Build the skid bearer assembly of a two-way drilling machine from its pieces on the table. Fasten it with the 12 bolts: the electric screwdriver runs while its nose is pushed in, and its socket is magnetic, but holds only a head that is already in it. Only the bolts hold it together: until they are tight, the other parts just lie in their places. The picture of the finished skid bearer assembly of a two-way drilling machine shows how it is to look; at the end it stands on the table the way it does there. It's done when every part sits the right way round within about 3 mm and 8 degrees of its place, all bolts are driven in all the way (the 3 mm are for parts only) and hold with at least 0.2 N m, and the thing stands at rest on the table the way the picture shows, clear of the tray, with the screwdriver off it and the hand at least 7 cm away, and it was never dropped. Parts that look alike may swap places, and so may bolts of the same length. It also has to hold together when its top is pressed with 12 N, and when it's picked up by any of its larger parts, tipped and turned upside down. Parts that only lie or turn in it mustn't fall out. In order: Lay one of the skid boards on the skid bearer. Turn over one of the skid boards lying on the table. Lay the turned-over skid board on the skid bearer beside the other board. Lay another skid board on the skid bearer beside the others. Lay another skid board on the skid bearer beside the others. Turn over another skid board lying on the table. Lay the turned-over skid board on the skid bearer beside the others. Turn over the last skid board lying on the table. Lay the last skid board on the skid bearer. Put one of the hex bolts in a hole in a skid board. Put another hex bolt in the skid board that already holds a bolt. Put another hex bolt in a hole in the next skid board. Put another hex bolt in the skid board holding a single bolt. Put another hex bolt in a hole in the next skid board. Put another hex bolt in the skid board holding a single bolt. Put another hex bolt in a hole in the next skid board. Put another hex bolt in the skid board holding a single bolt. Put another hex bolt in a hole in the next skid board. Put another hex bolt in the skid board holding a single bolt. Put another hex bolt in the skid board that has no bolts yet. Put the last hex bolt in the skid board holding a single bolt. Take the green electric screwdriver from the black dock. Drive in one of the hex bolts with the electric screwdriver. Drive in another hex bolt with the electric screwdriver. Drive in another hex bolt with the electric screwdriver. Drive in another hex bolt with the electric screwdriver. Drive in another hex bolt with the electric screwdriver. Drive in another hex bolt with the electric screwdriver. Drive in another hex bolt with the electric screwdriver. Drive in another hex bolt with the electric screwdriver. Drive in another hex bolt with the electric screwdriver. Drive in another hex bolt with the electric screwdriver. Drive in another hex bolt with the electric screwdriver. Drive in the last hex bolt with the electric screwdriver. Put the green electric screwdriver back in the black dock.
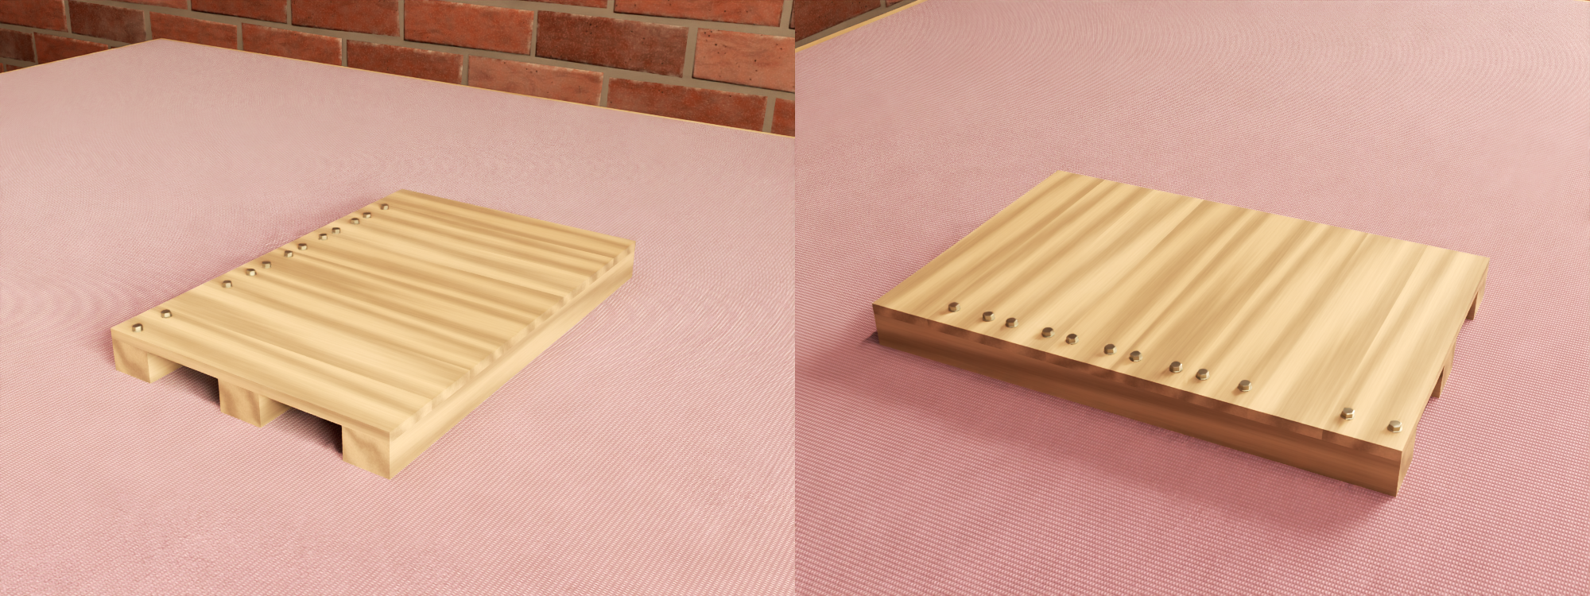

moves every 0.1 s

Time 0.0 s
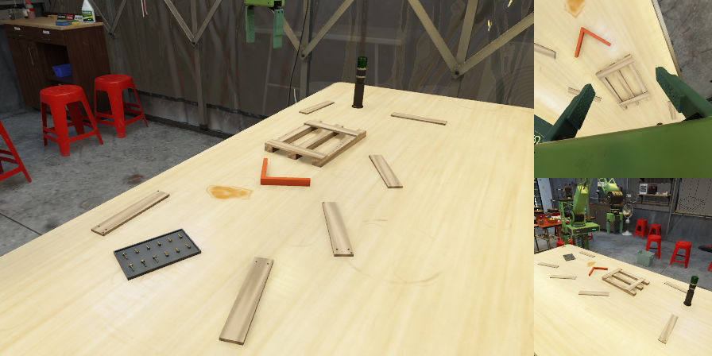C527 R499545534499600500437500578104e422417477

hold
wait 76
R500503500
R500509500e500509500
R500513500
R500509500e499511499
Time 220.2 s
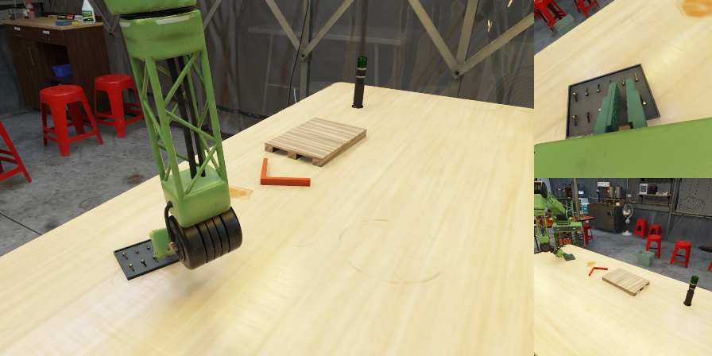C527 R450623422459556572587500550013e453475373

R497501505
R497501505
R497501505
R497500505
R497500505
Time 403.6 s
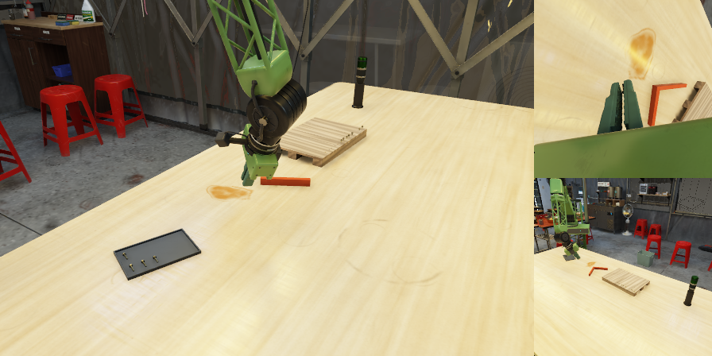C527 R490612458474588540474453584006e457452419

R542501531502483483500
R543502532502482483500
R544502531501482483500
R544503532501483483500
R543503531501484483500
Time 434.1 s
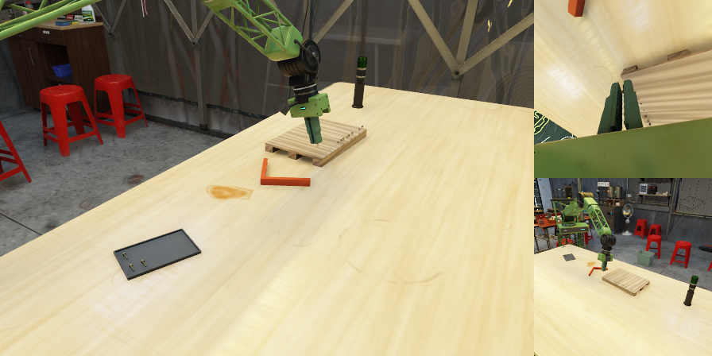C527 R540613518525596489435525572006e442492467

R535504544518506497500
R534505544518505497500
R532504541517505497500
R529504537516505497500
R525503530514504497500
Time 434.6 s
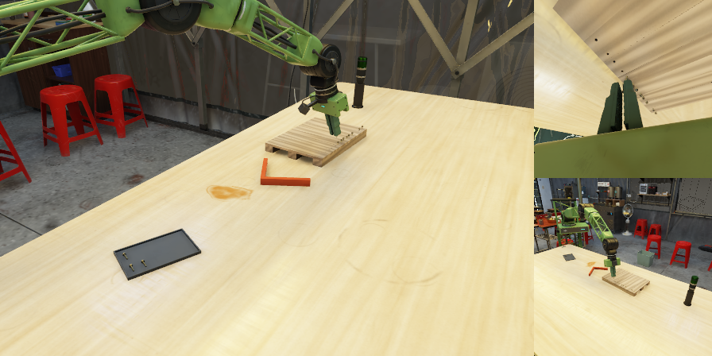C527 R557615540529595514444505583006e448513468

R519502522510502498500
R510502512505501499500
hold
hold
hold
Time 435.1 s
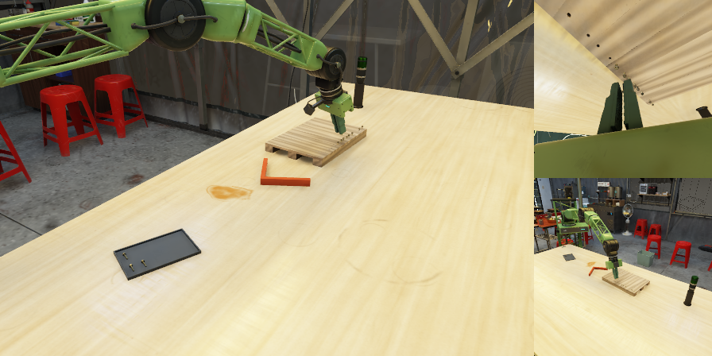C527 R560615544531593520445500584006e450521469

R500501499500500500500
B494497500
B485492501
B480488501
B485491501
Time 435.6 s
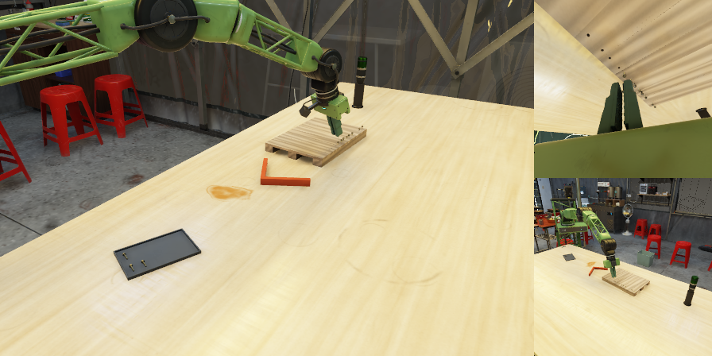C527 R556615538531593521445500584006e447520464

hold
hold
hold
R500500500
hold
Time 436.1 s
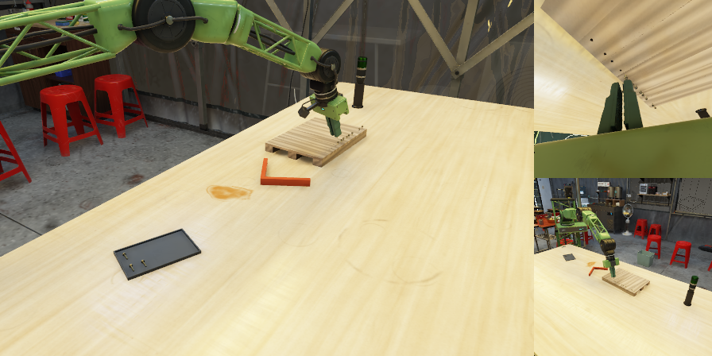C527 R556615538531593520445500583006e446521463

hold
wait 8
R500501500
R499504499
R498506498
R498505498
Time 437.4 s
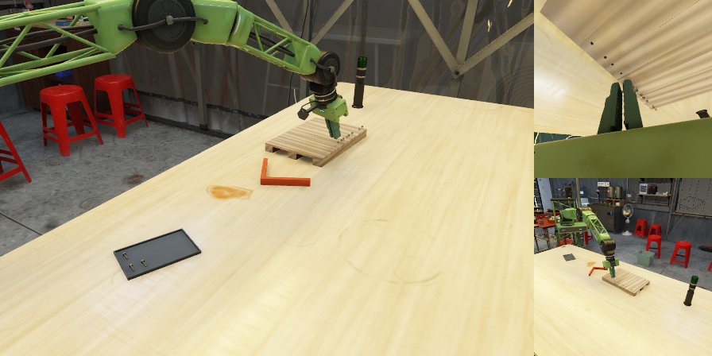C527 R555617538531593520445500583006e446520463

R499505499
R499506499
R499506499
R498505499
R499505500
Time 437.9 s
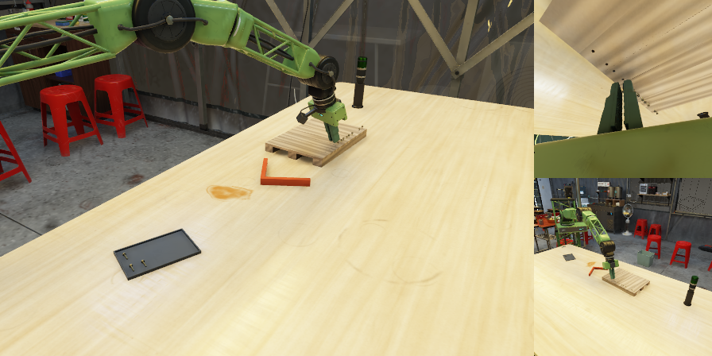C527 R555619537531593520445500583006e446521463

R500505500
R500504500
R500502500
R500501500
R500501500
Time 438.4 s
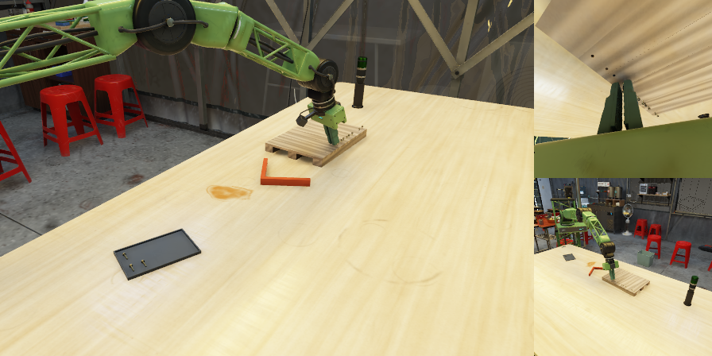C527 R555621537531593520445500583006e446522463

R500501500
R501501500
hold
hold
hold
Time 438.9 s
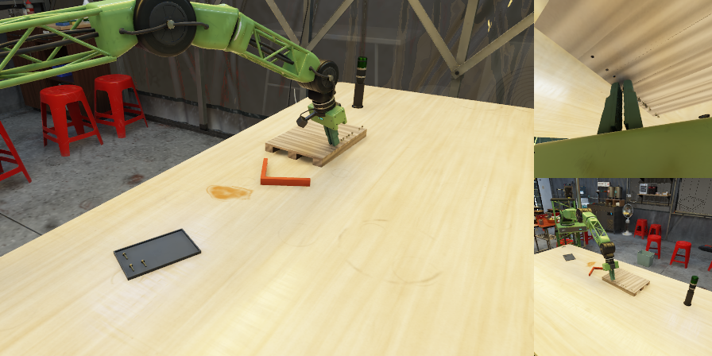C527 R555622537531593520445500583006e446522463

R500500500
hold
hold
R500501500
hold
R500502500
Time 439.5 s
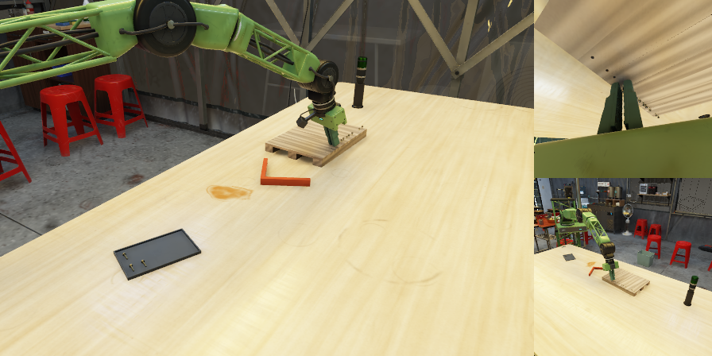C527 R555622537531593520445500583006e446523463

R500502500
R500503500
R500503500
R500503500
R500503501
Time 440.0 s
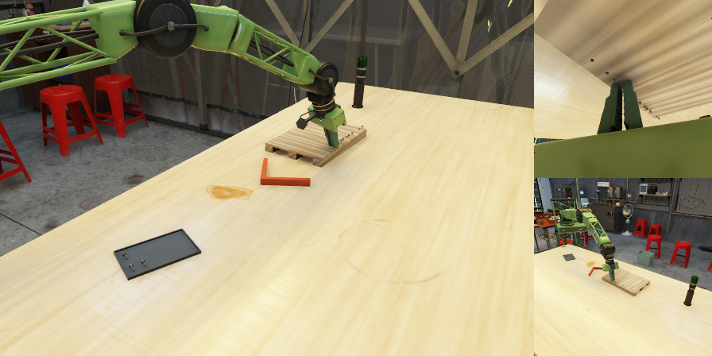C527 R555623537531593520445500583006e446523463

hold
R500500500
hold
hold
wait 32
R500500500500500500514
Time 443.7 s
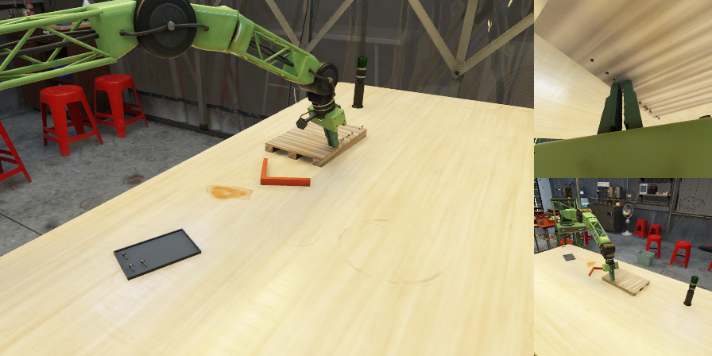C527 R555623537531593520445500583006e446523463

R500500500500500500506
hold
R501502500
hold
hold
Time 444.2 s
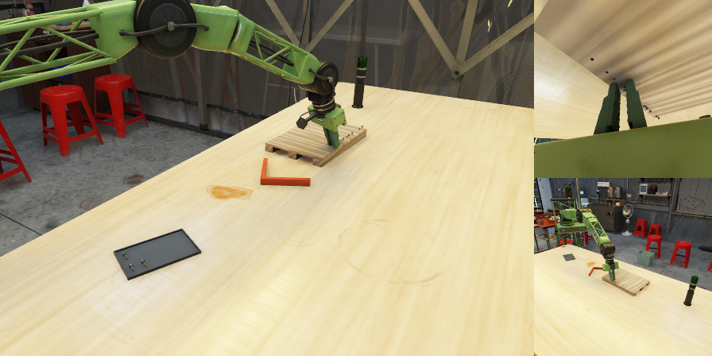C527 R555623537531593520445500583012e446523463

hold
R500499501
R500497500
R498488498499500500500
R495478494498499500500
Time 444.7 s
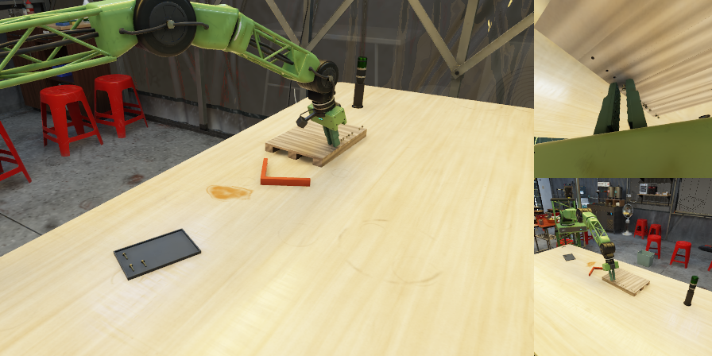C527 R555621537531593520445500583012e446521463

R483480482493497501500
R471490467487495503500
R464495460484493503500
R462495457483493503500
R462496456482493504500
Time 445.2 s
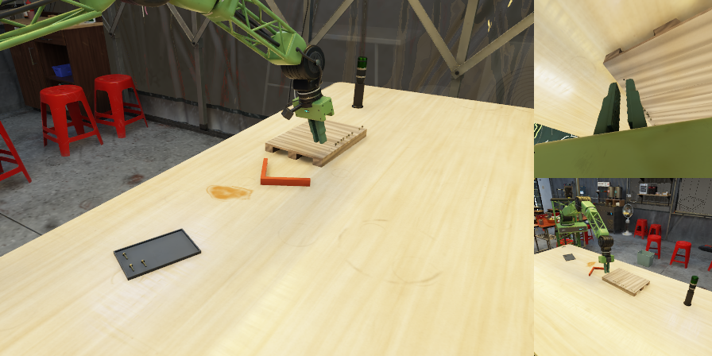C527 R540614521527596503437515576012e440497461

R462496456482493504500
R462498457483493504500
R462497458483492503500
R463499458483492503500
R464499458483491503500
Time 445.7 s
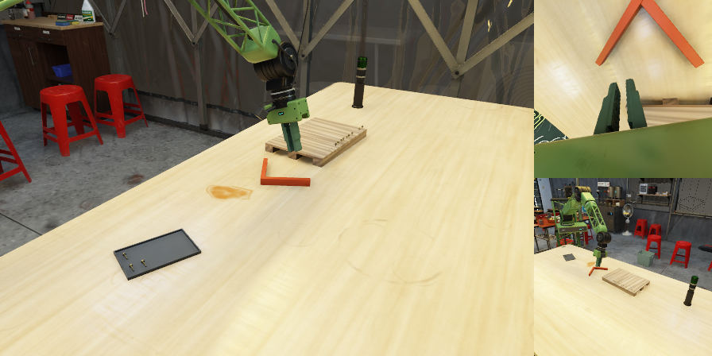C527 R520613498523595477426532559012e433480460

R464499458484491504500
R463499458484491504500
R463498458484490504500
R463498458484489504500
R464498458485489504500
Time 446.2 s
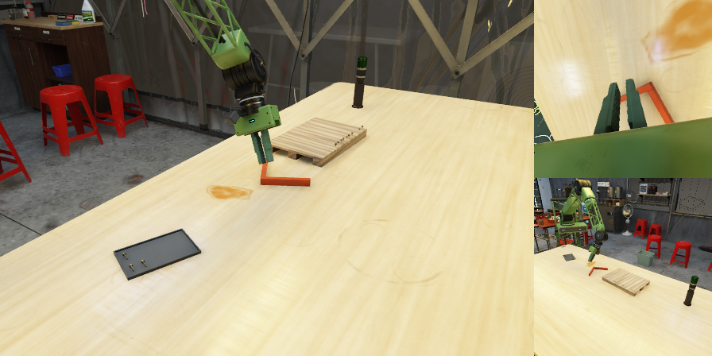C527 R501611477524587456415540533012e426468459

R464499459485489504500
R465498460485489504500
R465498460485489505500
R465498459486488505500
R465499459486488505500
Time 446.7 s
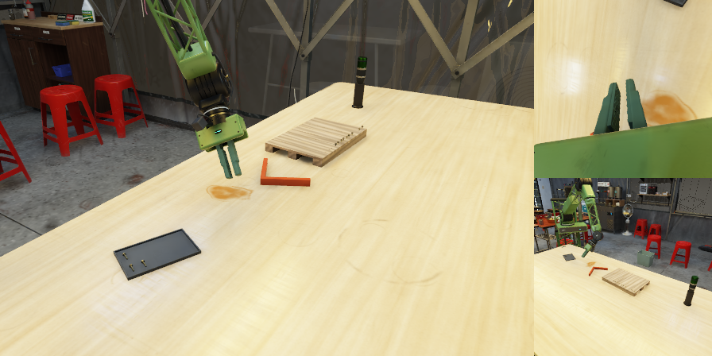C527 R482610455529576441408538503012e421460459

R464499460486488506500
R464499461486488506500
R464498461487487507500
R465499462487487507500
R465503461488487508500
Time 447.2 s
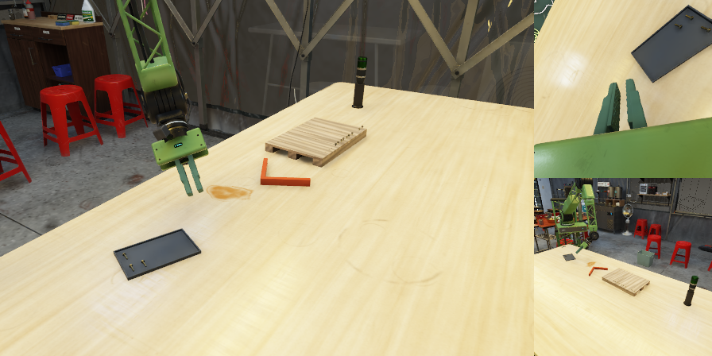C527 R463609435536564433407524473012e417457459

R464507462488487510500
R465509462488487511500
R466511463489487511500
R467512464490488511500
R468512466490489510500
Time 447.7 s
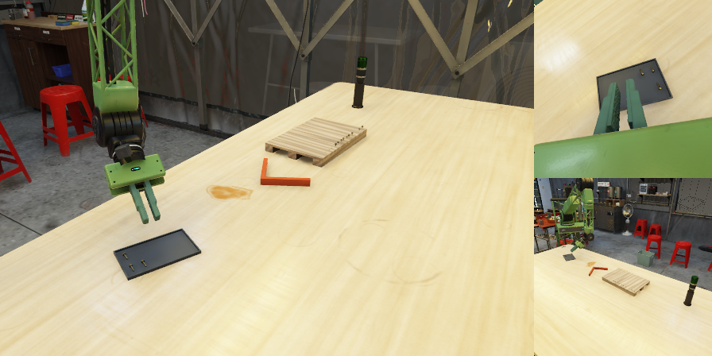C527 R445614415542558430415499448012e419462462

R473512471491490509500
R478513477493492507500
R487515486496496504500
R494516495498499502500
R499511499
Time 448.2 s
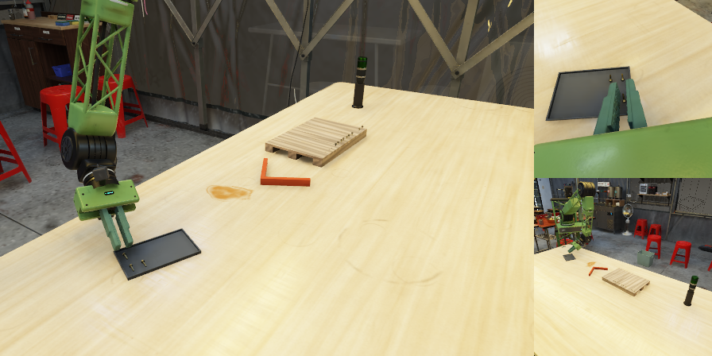C527 R435621405544555429422484439012e424474466

hold
hold
hold
hold
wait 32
R500500499
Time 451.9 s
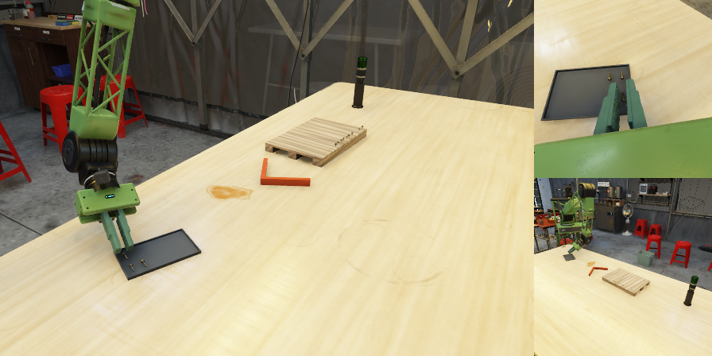C527 R435622405544555429422484439012e425475466

R502501497
R503501496500501500500
R503501496
R503500496500501500500
R504500495
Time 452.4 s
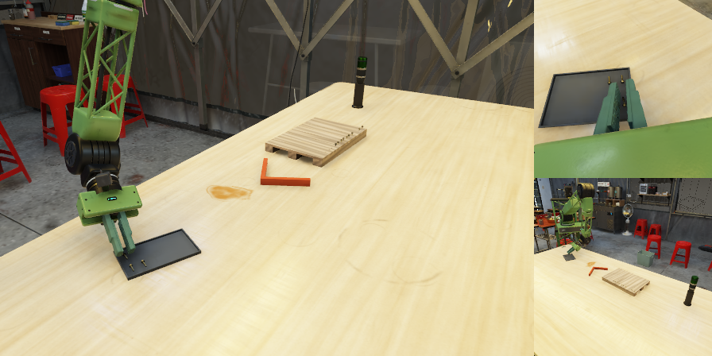C527 R436623403543555429421484440012e427475464

R504501495
R503501495
R503501496
R504500496
R504501496
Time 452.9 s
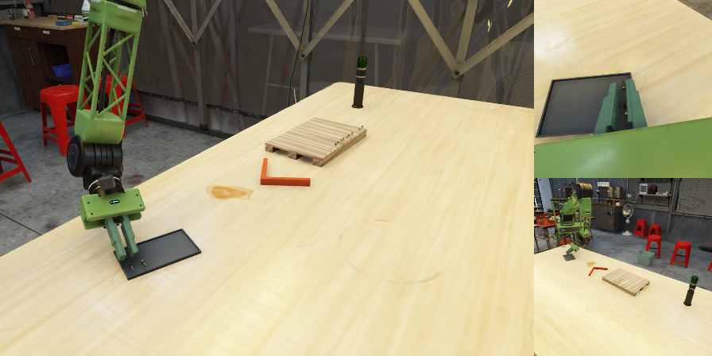C527 R438623401543555429421484440012e429476461

R504501496
R503501496
R503500495
R503501496
R502504498
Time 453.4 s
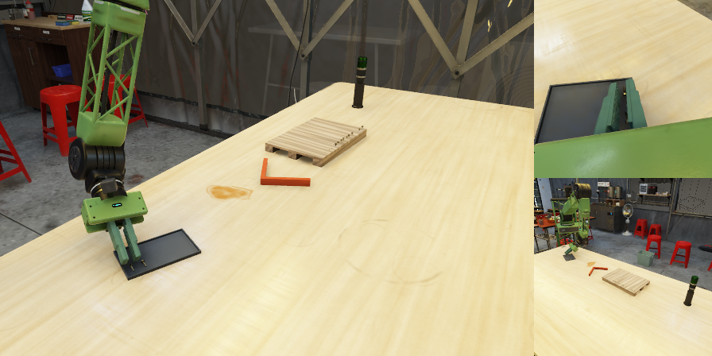C527 R440624398543555429421484440012e431476459

R500505500
R500504500
R500503500
R500504500
R500504500
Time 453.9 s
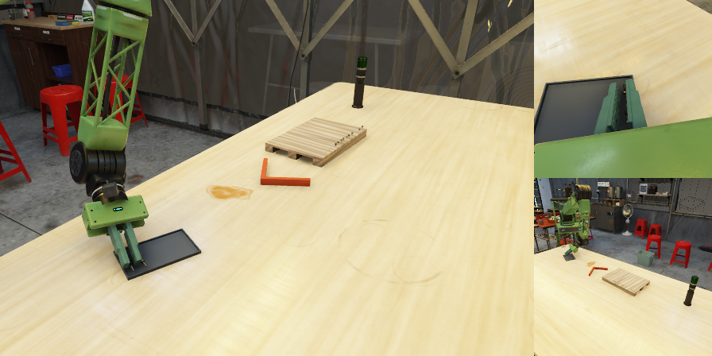C527 R440626398543555429421484440012e432478459

R500500500
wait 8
R500501500500500500488
hold
hold
hold
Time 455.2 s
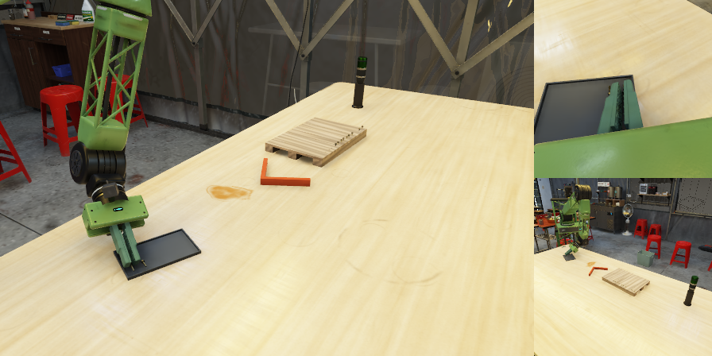C527 R440626398543555429421484440006e432479459

hold
hold
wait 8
R501496501
R502485502501501499500
R507477508502503497500
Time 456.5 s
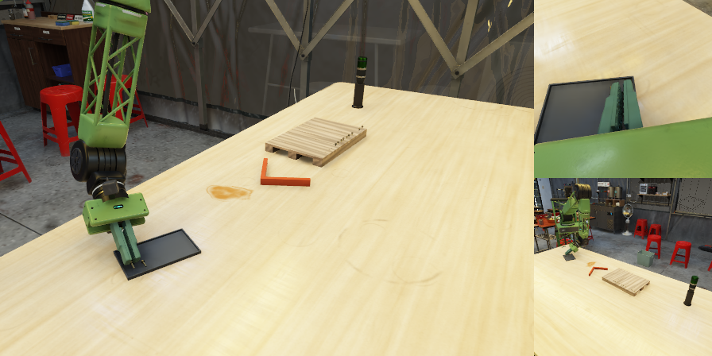C527 R441623399543555429421485441006e431475458

R517477520506507494500
R527481531509511491500
R531483535510512489500
R532484536510512489500
R532485537510512489500
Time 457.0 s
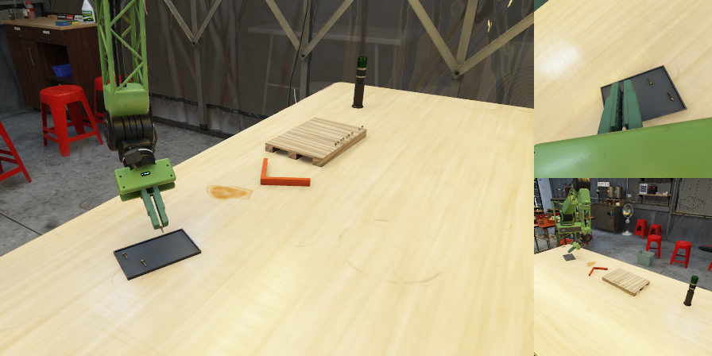C527 R454613414539559429410506456006e423460455

R532487538510512489500
R532492539511512490500
R533496540512512492500
R533499539513513493500
R533502540513513493500
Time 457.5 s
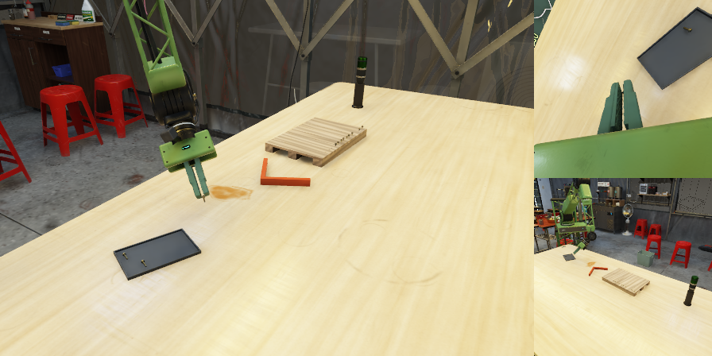C527 R471609434533567433406528482006e421457455

R533503540513512494500
R532503541513512494500
R533503541514512494500
R533503541514511495500
R533503540514511496500
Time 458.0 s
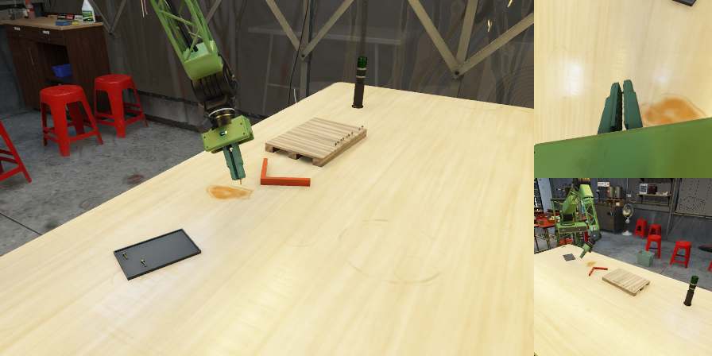C527 R489610456526579444409539512006e424462456

R533503540515511496500
R534503540515511496500
R534503541515511496500
R534504542515510496500
R534503542516510496500
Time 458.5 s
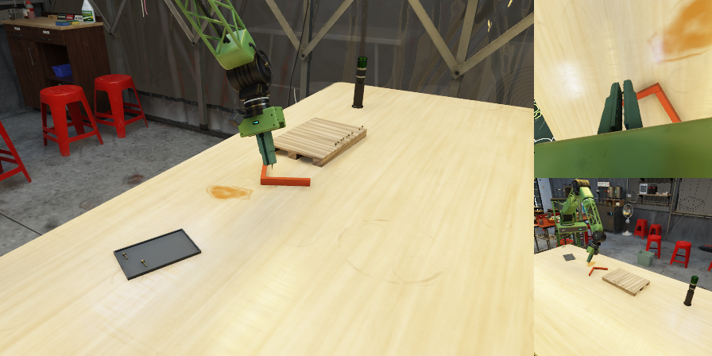C527 R507612478522590462417538541006e429470456

R534502542516510496500
R534502542516509497500
R533502542516509497500
R534502541516509497500
R535500541516508497500
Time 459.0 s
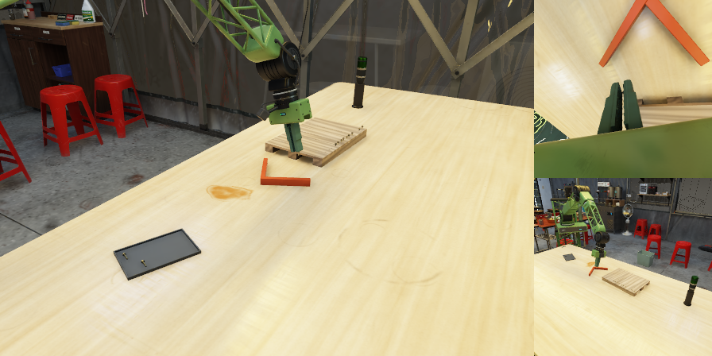C527 R525612501523596484429527565006e435481458

R536500541517507496500
R536499542517507496500
R535499542517507497500
R533499541517507497500
R530500537516506497500
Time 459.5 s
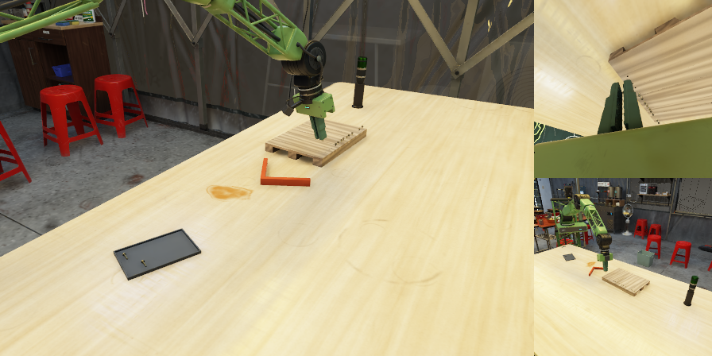C527 R544611523527596510441509580006e441497459

R525504531513505497500
R518511521509503498500
R509516510
R503516502501501499500
R500509500
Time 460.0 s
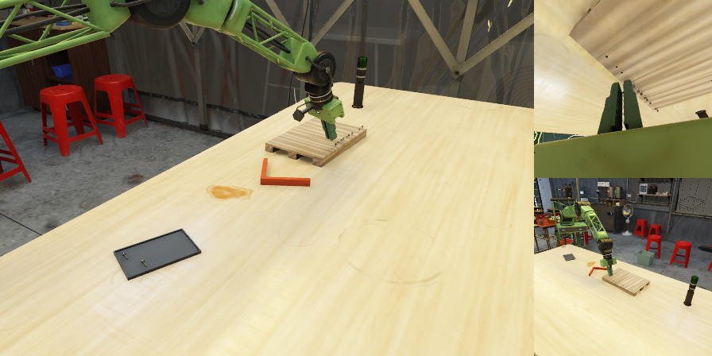C527 R552616533531593521445500584006e445510460

hold
hold
hold
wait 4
R500501500
R499502500
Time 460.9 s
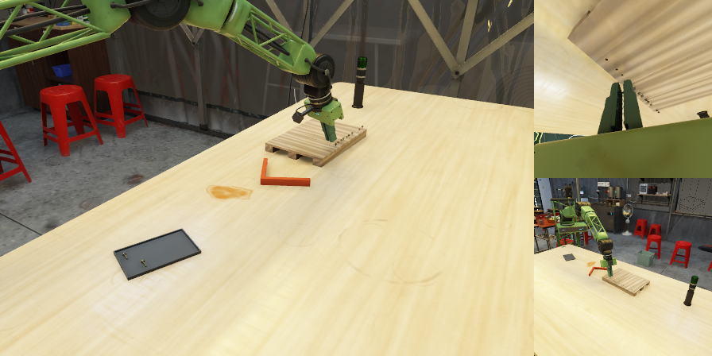C527 R552617533531593520445500584006e445510460

R499503499
R498504499
R498505499
R498505500
R499505500
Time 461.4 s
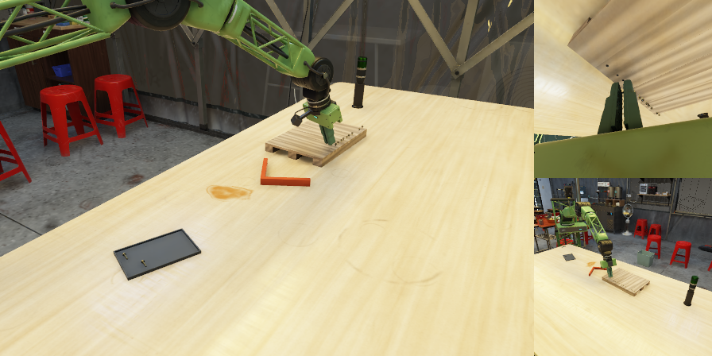C527 R551619533531593520445500584006e445510461

R500506500
R500505500
R500503500
R500501500
R500502500
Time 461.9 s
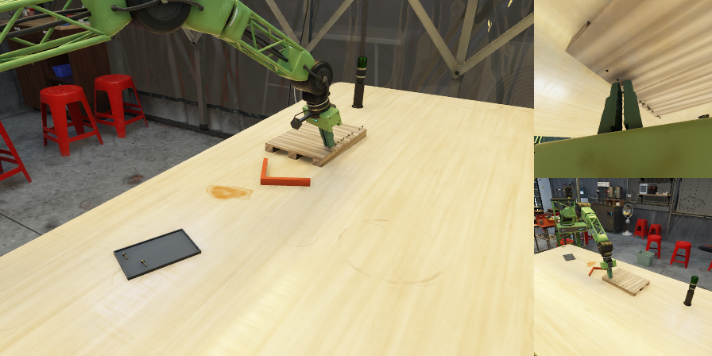C527 R551621532531593520445500584006e445512461

hold
R501502500
hold
hold
hold
